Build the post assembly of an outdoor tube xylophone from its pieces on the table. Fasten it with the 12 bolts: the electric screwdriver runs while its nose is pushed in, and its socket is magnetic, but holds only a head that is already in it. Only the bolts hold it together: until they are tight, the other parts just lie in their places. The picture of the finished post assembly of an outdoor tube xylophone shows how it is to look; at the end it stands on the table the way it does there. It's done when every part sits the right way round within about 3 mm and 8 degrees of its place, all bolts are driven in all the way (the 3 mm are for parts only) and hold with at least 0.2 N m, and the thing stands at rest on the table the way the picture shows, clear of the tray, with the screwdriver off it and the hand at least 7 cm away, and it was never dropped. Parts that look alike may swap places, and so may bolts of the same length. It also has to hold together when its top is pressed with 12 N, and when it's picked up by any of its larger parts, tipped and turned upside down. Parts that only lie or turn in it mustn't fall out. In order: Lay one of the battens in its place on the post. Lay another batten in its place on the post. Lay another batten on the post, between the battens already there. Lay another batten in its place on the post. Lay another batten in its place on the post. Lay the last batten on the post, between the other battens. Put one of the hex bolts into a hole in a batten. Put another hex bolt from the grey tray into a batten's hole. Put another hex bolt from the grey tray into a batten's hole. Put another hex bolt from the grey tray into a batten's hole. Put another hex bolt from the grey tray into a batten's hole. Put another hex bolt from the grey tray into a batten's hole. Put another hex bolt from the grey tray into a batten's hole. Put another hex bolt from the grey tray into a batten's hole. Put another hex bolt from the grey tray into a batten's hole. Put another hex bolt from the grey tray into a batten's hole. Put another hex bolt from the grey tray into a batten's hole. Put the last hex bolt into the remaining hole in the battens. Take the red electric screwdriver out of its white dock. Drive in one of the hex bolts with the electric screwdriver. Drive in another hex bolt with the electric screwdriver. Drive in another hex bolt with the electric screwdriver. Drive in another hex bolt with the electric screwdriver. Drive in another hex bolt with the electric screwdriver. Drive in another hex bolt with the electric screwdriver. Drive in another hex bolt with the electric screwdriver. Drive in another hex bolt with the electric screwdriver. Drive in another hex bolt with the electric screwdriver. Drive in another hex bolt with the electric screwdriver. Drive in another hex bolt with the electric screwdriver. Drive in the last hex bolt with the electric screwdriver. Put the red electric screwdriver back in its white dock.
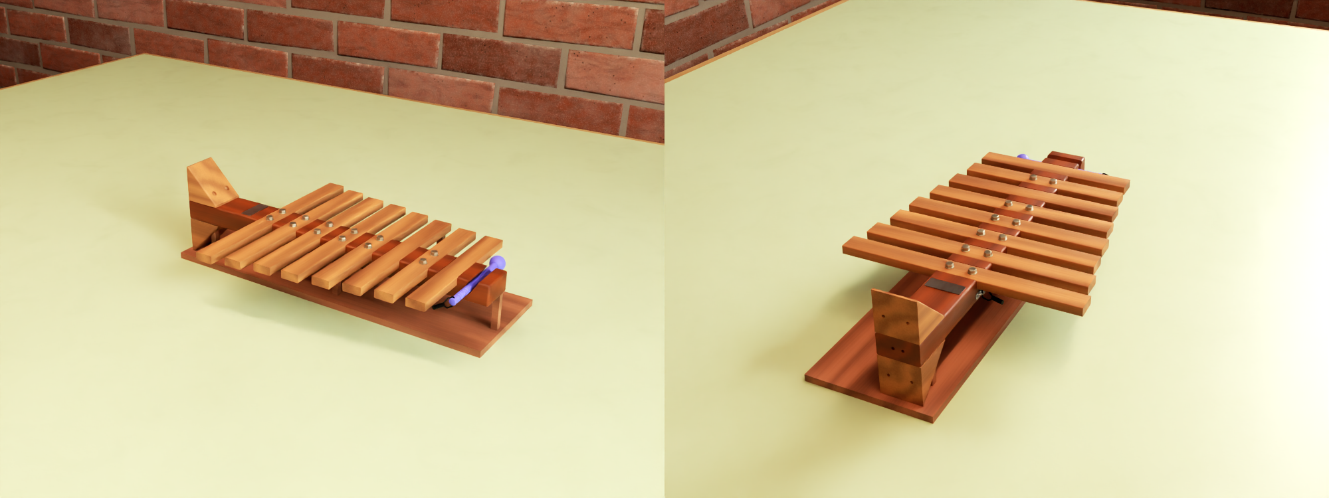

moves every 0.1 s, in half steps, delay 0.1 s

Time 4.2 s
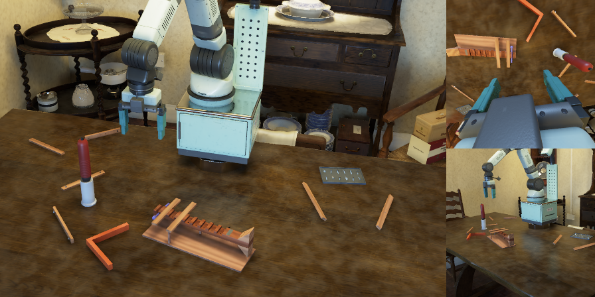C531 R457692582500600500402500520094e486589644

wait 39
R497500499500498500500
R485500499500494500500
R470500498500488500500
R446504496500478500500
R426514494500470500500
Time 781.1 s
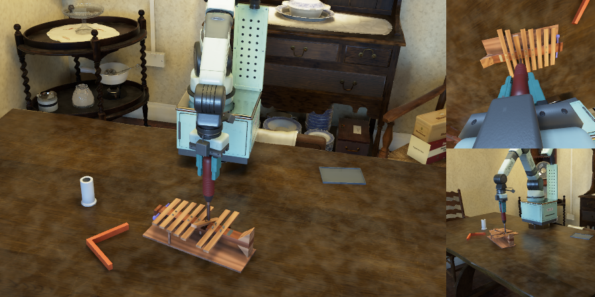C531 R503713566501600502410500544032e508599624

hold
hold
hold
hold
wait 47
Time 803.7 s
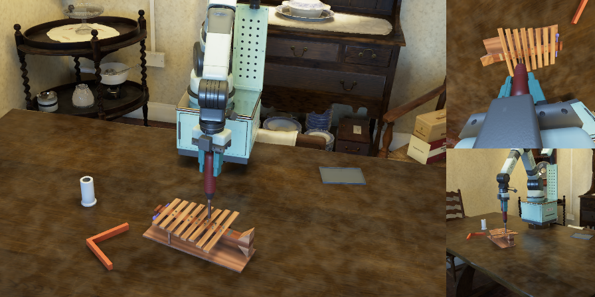C531 R504712568499600497410501544032e509596628

R500500500
hold
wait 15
R499498498
hold
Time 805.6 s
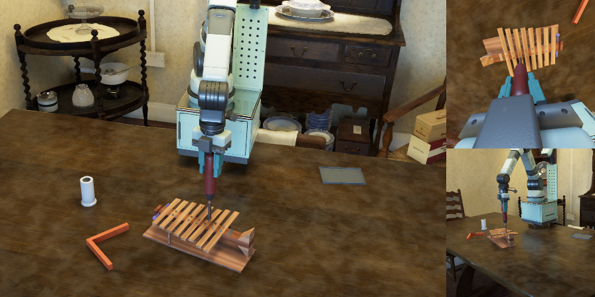C531 R504712568499600497410501544032e509596628

R497498499
R497498499
hold
R499498498
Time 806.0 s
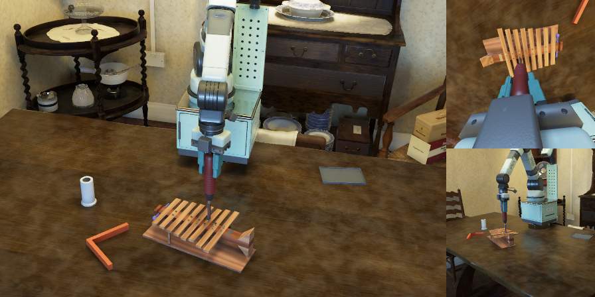C531 R504712568499600497410501544032e509596627

hold
hold
hold
hold
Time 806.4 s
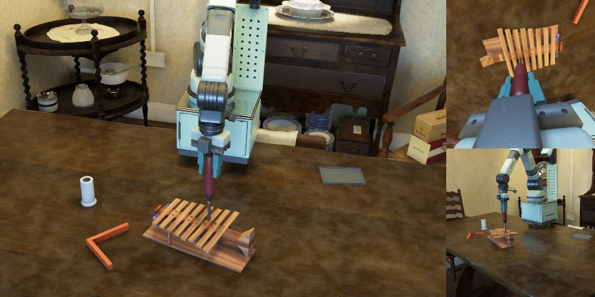C531 R504712568499600498410501544032e509597627

hold
hold
hold
hold
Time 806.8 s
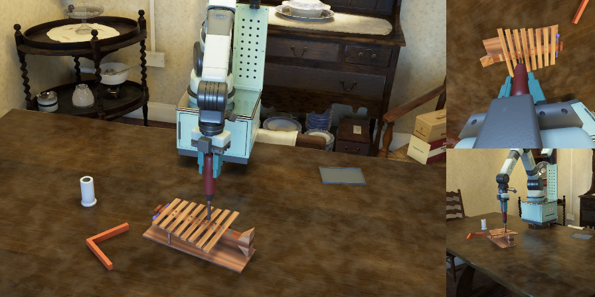C531 R504712568499600498410501544032e509597627

hold
hold
R499496498
R500494500
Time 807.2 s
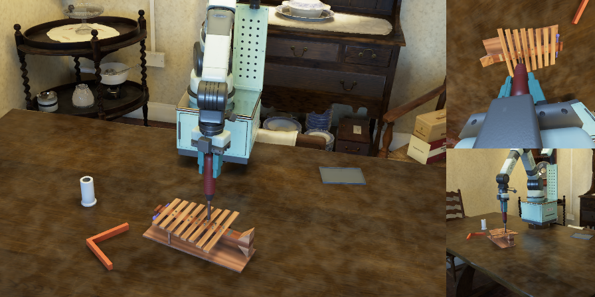C531 R504712568499600498410501544032e509597627

R500492500
R500488500
R497488497
R490492489
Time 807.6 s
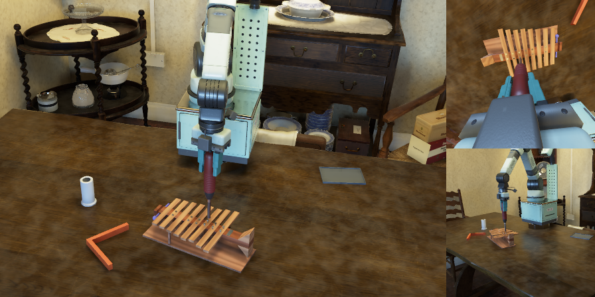C531 R504711568499600497410501544032e509596628

R481496483
R480496479
R480498479
R484500484
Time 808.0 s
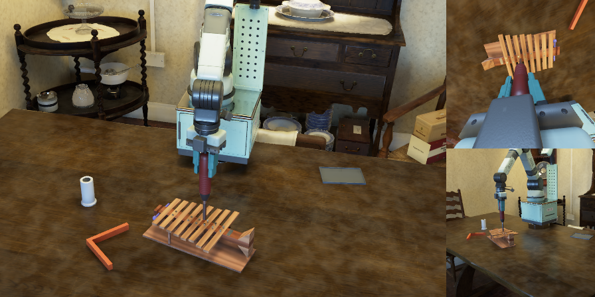C531 R500710564499600497410501544032e508597626

R489502491
hold
R499498498
hold
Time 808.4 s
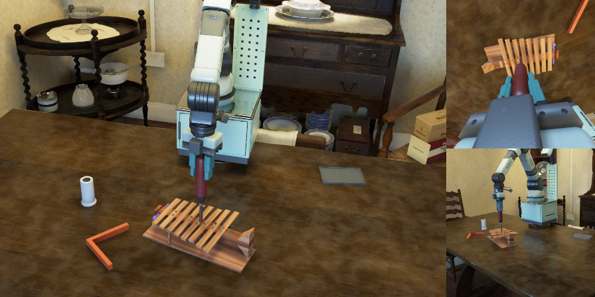C531 R498711562499600497410501544032e507598625

R500498500
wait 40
R502498499
R508498497
R513500495
R513500495
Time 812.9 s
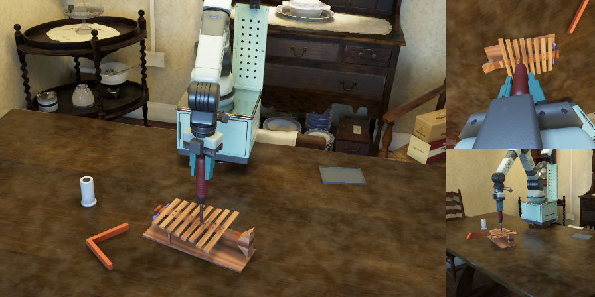C531 R499711562499600497410501544032e507598625

R508500499
R504500501
hold
hold
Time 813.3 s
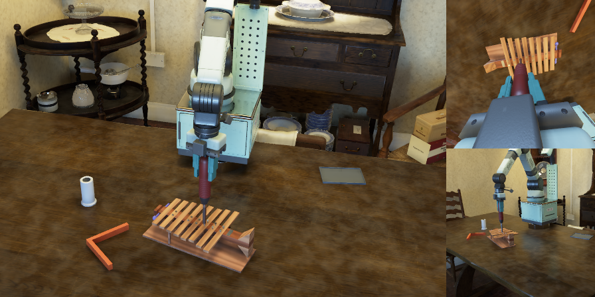C531 R501711561499600497410501544032e508599624

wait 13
R499500498
R497502499
R498504501
R501504502
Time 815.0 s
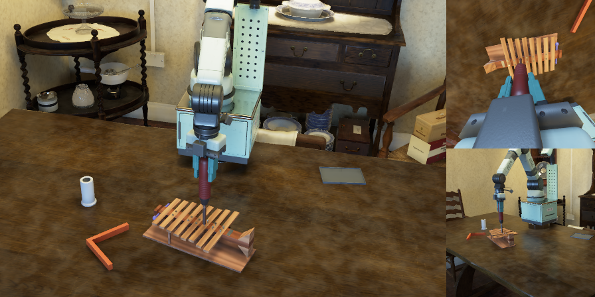C531 R501712561499600497410501544032e508599624

R501506502
R501508502
R499508503
hold
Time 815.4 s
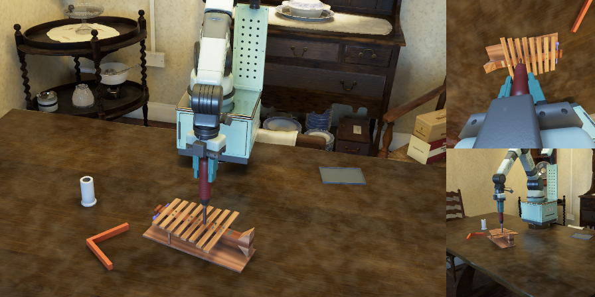C531 R501712561500600497410501544032e508599624

hold
hold
hold
hold
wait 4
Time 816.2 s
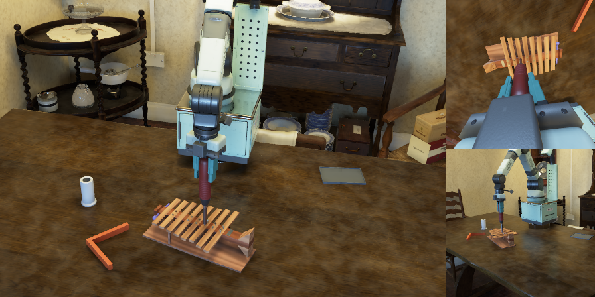C531 R501712562500600497410501544032e507599624

hold
hold
hold
hold
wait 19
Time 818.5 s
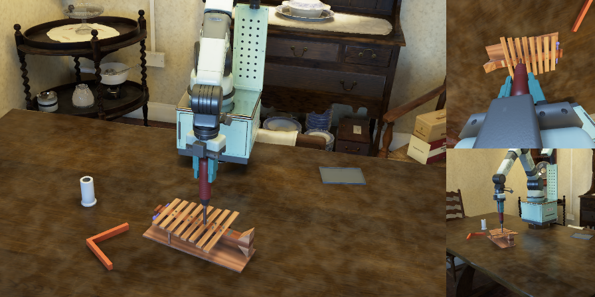C531 R501712562500600497410501544032e507599624

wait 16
R500504500
R500500500
R499498498
hold
hold
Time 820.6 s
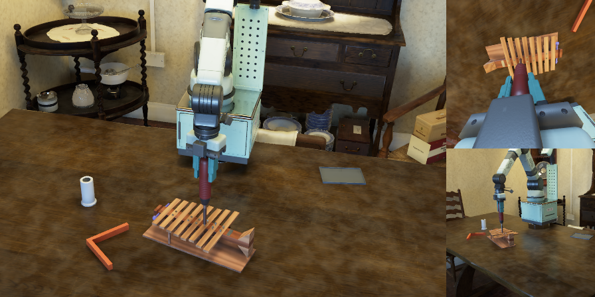C531 R501712562500600497410501544032e508599624

hold
R500502500
R500508500
R500512500
hold
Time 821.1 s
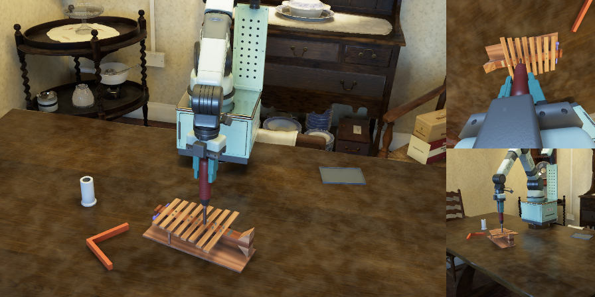C531 R501713561500600498410501544032e508599623

hold
R498506501
R498504501
R498502501
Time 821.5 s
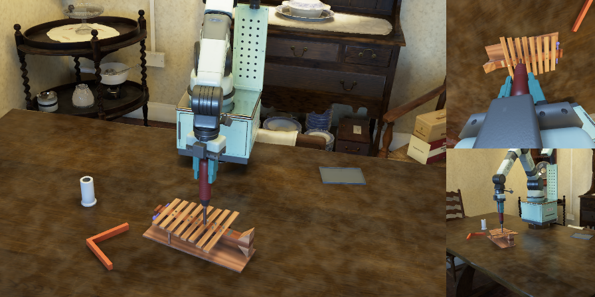C531 R501713562500600498410501544032e508599623

R498498501
hold
hold
hold
hold
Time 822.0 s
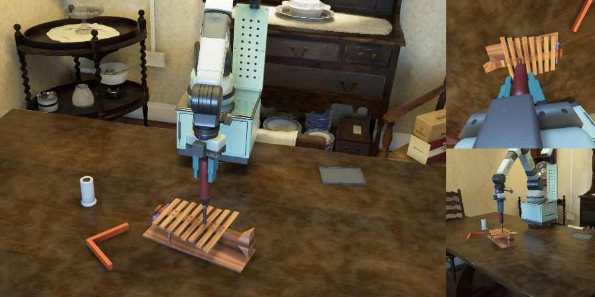C531 R501712562500600497410501544032e507599624

hold
hold
hold
hold
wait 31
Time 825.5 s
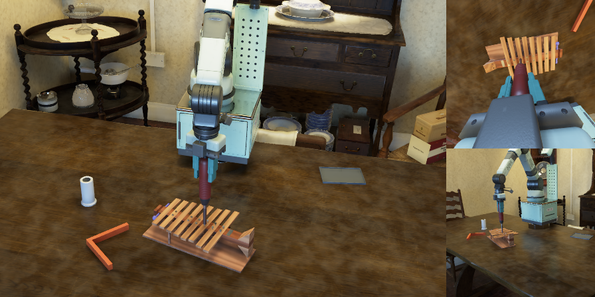C531 R501712562500600497410501544032e507599624

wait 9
R500498500
R500494500
R501490502
R501488504499500503500
R506490511496500501500
R510494516492500503500
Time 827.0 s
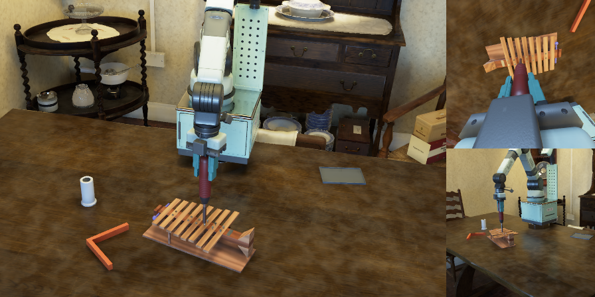C531 R501711562499600497410500544032e508598625

R508496518492500503500
R511498519493500505500
R511498519493500505500
R512498521492500503500
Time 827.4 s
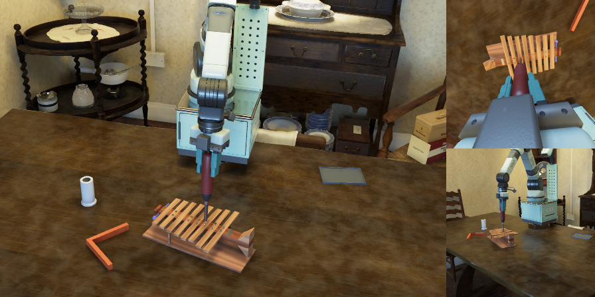C531 R503710566497600492410501544032e510595629

R510498522492500503500
R509498520493500505500
R508498518493500505500
R508500512494500502500
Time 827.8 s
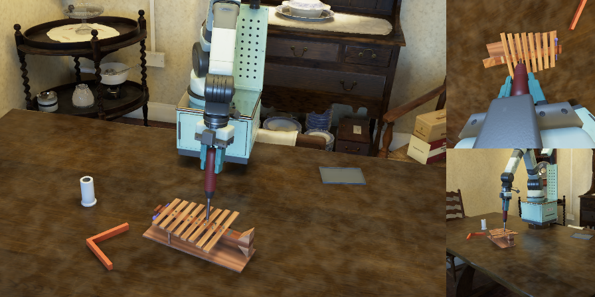C531 R505710570494599486410501544032e512593634

R504502505
R501504502
hold
hold
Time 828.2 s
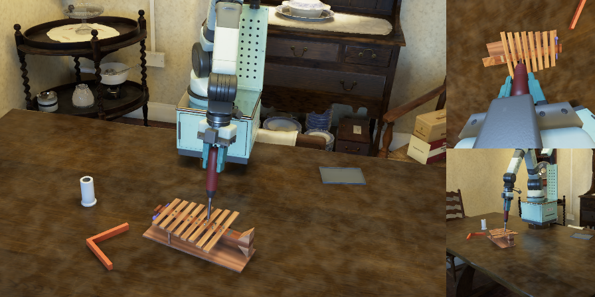C531 R506711572493598484410501543032e513592635

hold
hold
R500498500498500501500
hold
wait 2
